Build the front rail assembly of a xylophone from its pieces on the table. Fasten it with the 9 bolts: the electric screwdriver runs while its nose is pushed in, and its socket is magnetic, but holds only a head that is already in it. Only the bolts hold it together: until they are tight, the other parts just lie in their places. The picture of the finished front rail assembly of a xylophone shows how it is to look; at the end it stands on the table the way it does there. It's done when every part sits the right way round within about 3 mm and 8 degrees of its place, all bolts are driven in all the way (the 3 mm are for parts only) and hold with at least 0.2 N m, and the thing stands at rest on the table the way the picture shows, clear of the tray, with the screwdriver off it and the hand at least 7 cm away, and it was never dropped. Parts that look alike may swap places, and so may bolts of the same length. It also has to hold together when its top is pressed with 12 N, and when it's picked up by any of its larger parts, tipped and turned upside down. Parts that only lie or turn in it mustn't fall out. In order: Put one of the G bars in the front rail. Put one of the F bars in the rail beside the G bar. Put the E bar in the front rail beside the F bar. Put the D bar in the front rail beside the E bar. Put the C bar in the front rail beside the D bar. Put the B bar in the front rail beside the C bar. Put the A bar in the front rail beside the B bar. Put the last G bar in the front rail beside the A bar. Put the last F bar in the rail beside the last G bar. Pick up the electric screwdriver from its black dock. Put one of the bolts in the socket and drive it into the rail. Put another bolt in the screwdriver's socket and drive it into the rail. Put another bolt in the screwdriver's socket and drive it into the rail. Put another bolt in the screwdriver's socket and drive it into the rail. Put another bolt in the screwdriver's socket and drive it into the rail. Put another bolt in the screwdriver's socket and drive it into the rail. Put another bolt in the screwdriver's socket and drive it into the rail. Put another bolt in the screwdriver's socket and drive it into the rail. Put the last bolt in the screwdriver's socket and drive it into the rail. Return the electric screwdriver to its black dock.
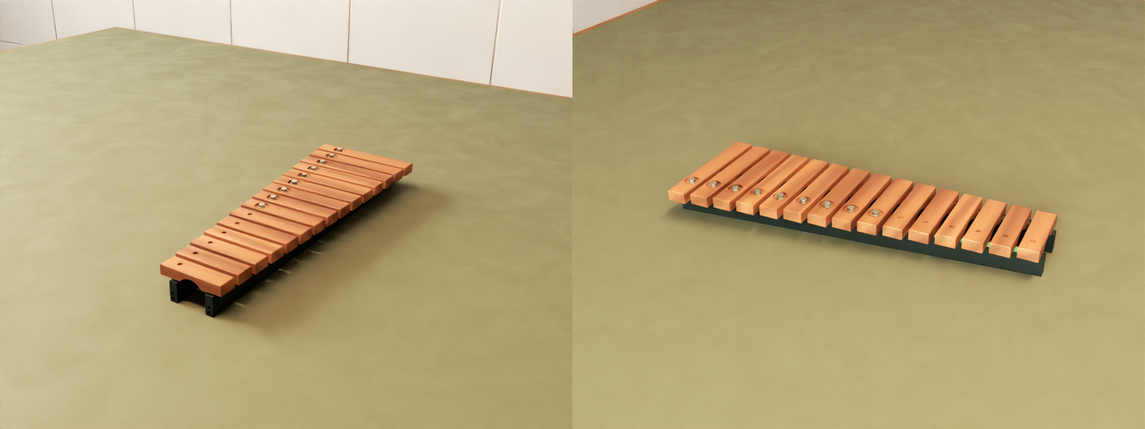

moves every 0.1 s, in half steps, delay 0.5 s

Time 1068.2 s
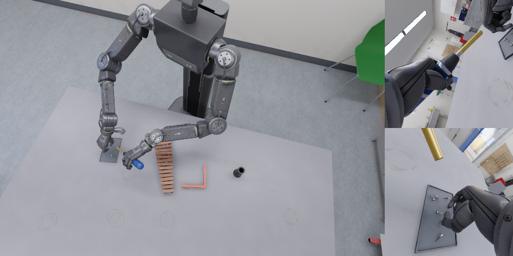C567 R399774332500600501448501414003t514528590i515552592m506536562r492533555l482533550e405709425 L437748301473573437583550524000t514453601i518440604m504466603r490451602l477449592e541721350

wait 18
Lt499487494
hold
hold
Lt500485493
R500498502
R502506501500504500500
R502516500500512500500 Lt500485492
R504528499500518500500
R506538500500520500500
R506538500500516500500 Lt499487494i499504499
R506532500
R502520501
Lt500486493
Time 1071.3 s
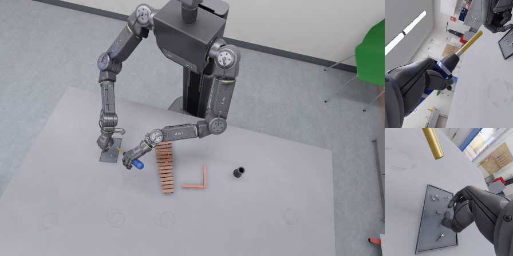C567 R399775332500600501447501415003t514528590i515552592m506536562r492533555l482533550e406709425 L437748301473573437583550524000t514455602i518440604m504466603r490451602l477449592e541721350

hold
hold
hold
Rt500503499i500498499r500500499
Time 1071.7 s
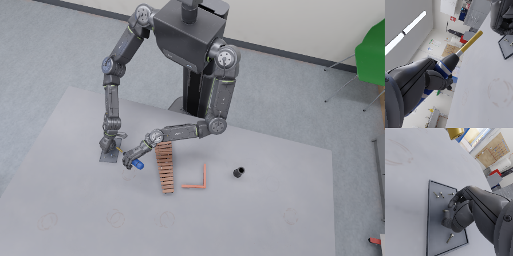C567 R399782332501600501438501421003t514528590i515552592m506536562r492533555l482533550e410712422 L437748301473573437583550524000t514454601i518441603m504466603r490451602l477449592e541721350

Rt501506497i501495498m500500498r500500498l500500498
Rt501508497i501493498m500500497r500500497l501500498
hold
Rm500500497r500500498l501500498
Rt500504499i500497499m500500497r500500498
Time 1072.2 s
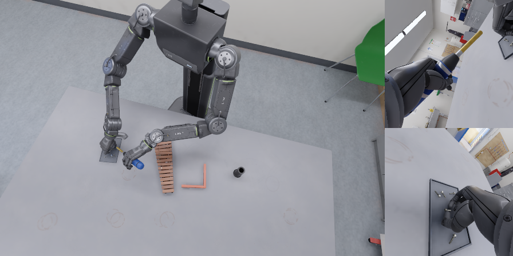C567 R399783332500600501438501421003t514528590i515551591m506536562r492533555l482533550e411713422 L437748301473573437583550524000t514453601i517441603m504466603r490451602l477449592e541721350

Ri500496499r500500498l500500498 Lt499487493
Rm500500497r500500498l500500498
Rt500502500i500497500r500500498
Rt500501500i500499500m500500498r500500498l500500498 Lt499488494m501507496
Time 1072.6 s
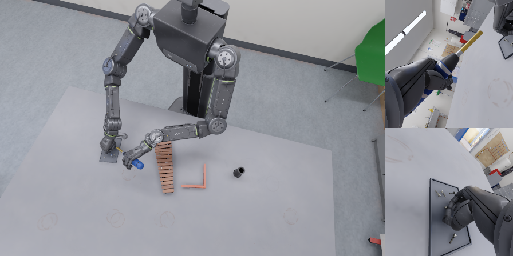C567 R399783332501600501438501421000t515534588i516546589m506536559r492533553l483533548e411713422 L437748301473573437583550524000t514453601i517441603m504466603r490451602l477449592e541721350

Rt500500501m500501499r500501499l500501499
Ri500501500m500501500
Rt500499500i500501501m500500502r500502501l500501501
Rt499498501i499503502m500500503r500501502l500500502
